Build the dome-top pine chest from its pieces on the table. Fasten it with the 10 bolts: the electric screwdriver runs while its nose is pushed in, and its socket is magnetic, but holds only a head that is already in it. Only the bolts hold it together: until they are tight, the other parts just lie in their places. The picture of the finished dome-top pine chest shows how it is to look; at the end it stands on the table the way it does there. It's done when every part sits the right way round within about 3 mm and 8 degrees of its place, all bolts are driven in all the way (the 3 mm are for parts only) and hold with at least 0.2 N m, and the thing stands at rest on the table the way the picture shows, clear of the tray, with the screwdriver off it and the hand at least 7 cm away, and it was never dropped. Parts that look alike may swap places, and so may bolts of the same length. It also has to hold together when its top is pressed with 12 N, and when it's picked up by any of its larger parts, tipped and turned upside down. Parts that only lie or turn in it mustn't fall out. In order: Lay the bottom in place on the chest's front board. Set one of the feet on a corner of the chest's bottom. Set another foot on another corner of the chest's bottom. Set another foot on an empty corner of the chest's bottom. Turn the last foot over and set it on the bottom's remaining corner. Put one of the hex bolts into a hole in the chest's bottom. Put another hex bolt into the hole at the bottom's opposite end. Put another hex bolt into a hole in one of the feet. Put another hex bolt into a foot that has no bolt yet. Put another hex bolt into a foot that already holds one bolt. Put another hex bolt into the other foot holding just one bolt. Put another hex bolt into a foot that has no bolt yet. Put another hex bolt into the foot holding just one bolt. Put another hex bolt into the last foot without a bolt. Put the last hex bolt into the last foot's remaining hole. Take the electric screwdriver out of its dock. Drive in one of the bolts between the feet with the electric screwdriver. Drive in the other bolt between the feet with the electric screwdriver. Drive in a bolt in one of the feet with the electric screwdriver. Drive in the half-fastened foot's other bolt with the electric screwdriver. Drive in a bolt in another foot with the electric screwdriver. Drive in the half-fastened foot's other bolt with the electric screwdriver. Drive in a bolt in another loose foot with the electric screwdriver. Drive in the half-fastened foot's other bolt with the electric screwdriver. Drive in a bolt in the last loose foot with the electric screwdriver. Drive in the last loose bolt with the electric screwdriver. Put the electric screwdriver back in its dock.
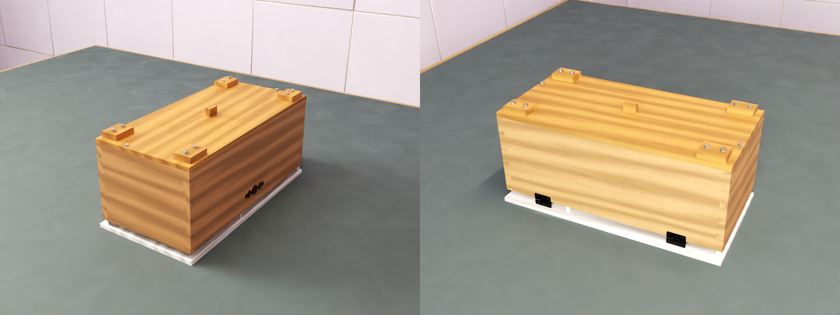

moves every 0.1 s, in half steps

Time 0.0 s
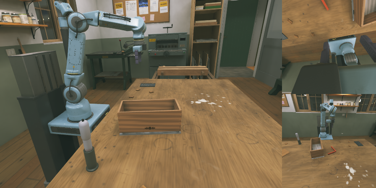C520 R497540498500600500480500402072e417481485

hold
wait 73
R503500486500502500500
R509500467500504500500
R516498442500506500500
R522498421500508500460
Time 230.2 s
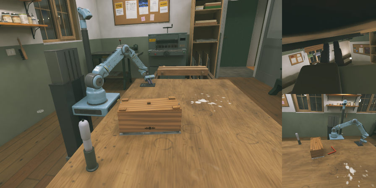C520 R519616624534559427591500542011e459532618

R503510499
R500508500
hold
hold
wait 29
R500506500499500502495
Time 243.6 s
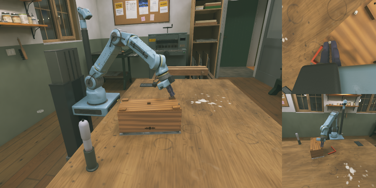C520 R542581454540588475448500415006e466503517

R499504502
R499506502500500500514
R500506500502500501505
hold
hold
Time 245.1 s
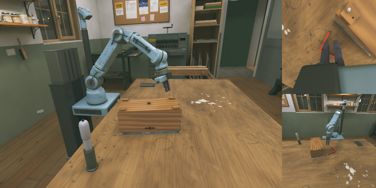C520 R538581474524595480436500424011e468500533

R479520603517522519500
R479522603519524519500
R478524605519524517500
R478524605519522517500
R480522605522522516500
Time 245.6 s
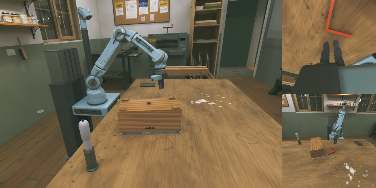C520 R532586500507599492422500438011e468499546

R484524605522522516500e504504537
R487524604523522514500
R487524604523522512500
R485522603523522512500
R483520604524522511500
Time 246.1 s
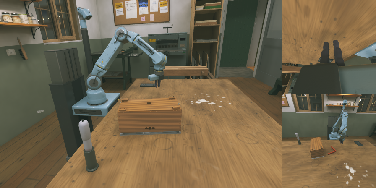C520 R528592531493599514409500458011e468500554

R481522603524522511500
R481522602525522509500
R486520601525522507500
R488516602525522507500
R488514602525522507500e497502527
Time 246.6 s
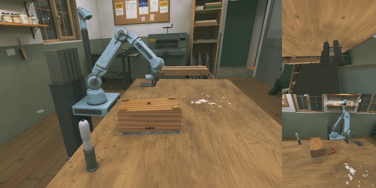C520 R523598559491592538403500478011e467500560

R489516602526522505500
R493520606527522503500
R491522603525522500500
R485522603525522500500
R485518603525522500500
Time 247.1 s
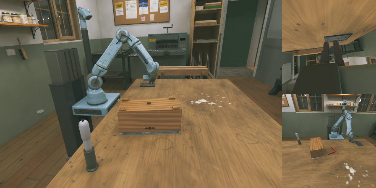C520 R520603587499580560400500499011e467501567

R489518602524522498500
R492516601525524496500e503512535
R491516599525524496500
R491514592523520495500
R490510581521518495500
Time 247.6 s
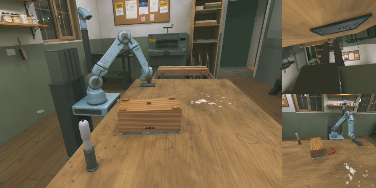C520 R517608614515565575402499520011e467504576

R493516555515512495500
R495522526508506496500
R497516508
hold
hold
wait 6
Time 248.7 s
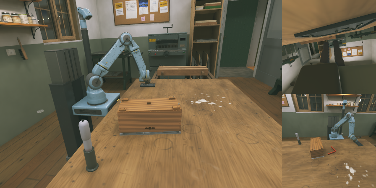C520 R516611622521559578403500526011e469508580

hold
hold
R500502500
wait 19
R497496501497496501500
R496490501493488502500
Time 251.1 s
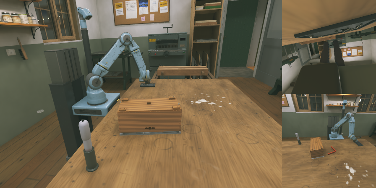C520 R516611622520560578403500525011e469508580

R490490503487474502500
R484496503478460503500
R482498502471450503500e492500512
R485498501470448500500
R487500502472446496500
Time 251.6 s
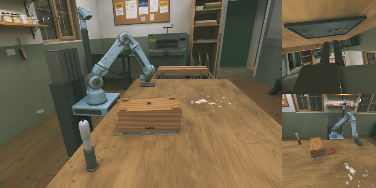C520 R512609623495573568400500492011e467507581

R487500502473446493500
R487500502472446490500
R487500502472446488500
R489498500474446484500
R491498501477446481500
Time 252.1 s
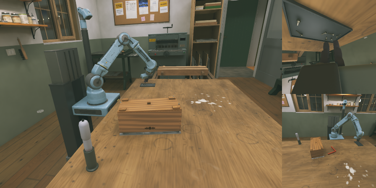C520 R509609623474589538417500444011e464508589

R493496502478446479500
R493498502480446478500
R492496504483446477500
R492494506486448474500
R492494506488448473500e459486520
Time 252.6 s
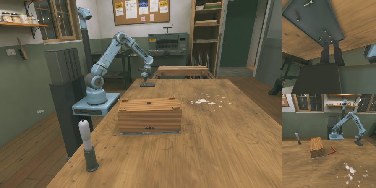C520 R507608624485599507461500408011e456506595

R494494504491446471500
R498494506493448472500
R498496506497452473500
R498502506499462478500
R499514504500478487500
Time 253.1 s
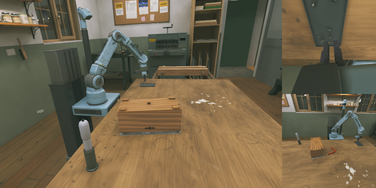C520 R505607625508600500506500400011e448502596

R501516503
R500508500
R500502500500500500500
hold
R500500500
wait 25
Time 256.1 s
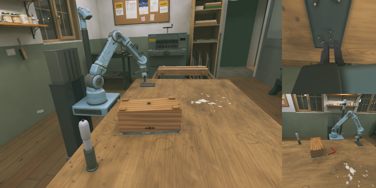C520 R506609625510599501509500400011e448502596

R500504500499500496500
R496514501501502485500
R493524502502506475500
R493532502501508473500
R495532502502506477500
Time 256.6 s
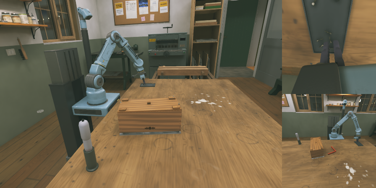C520 R505614626525597501506499400011e443503602

R499520502501502485500
R500512500
R500510500500500500500
R499508502
hold
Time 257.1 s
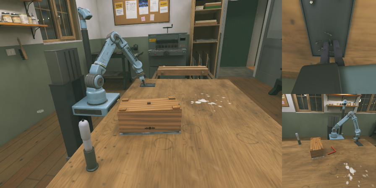C520 R504618626531595501505500400011e442505605

hold
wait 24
R500502500500500500489
hold
hold
hold
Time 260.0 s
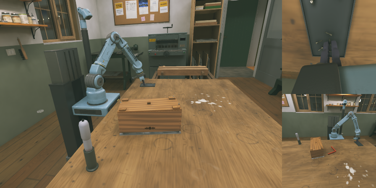C520 R504618626531595501505500400006e442505605

hold
R500490494499500502500
R498472487501498504500
R496464458500492511500
R490468425498486518500
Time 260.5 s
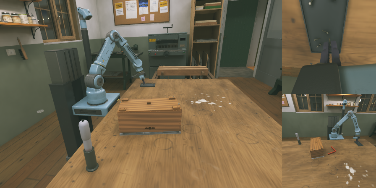C520 R504613622527596502508500400006e443501599

R485472404498484525500
R480474400497482527500
R481476398494482528500
R481478398493482527500
R483478397493482527500
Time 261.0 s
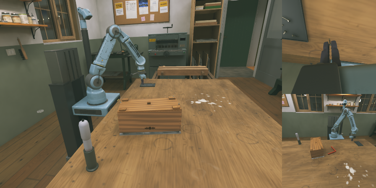C520 R499606594503600500524500403006e448493575

R486478395493482525500
R485478393493482527500e506490458
R484476395491482526500
R483476397489482526500
R482474394488482523500
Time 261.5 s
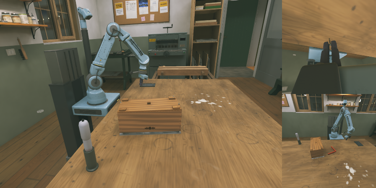C520 R495600569482598493539500408006e450490563

R481474396488482523500
R482474394487482525500
R487474394485482524500
R491474393484482522500
R489474392484480522500
